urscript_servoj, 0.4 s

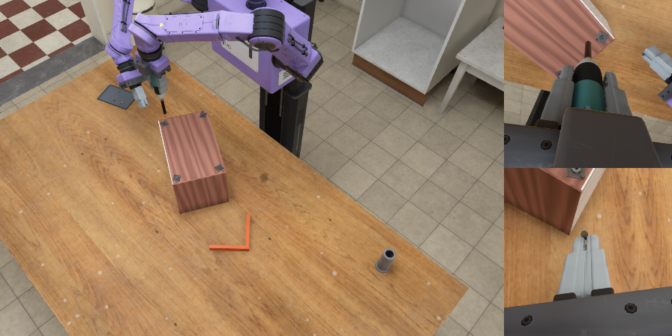R joints 112 68 55 119 -45 -45 115, 465 -145 965, 15 68 -72, 94 13 32, 2. L joints 144 7 54 86 -5 -94 92, 461 -3 1150, 0 0 -100, 17 -99 0, 31. Torso joints 761. Base. Camera 929 951 2122, -39 -44 -81, -74 67 0
servoj([1.9608, 1.1843, 0.9559, 2.0729, -0.7833, -0.7802, 2.0052]) # right
rq_move(251) # right
servoj([2.5193, 0.1240, 0.9465, 1.5001, -0.0824, -1.6350, 1.6028]) # left
rq_move(171) # left
set_torso([0.761])
set_base([0.000, 0.000, 0.0000])

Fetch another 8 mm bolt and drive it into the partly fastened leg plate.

servoj([1.8686, 0.9808, 1.0513, 2.0534, -0.6135, -0.5769, 2.2682]) # right
rq_move(255) # right
servoj([2.5106, 0.1227, 0.9456, 1.5061, -0.0958, -1.6204, 1.6055]) # left
rq_move(255) # left
set_torso([0.766])
set_base([0.000, 0.000, -0.0001])
